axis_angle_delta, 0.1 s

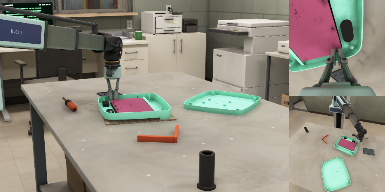R 661 453 43, 0 0 -100, -90 44 0, 5. Base. Camera 56 -1239 473, 40 89 -23, 91 -41 -1

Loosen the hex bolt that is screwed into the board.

position: 0.0 0.0 -0.2; rotation: 0.00 0.00 1.00 1.5; gripper: 0.5
base: 0.0 0.0 0.0
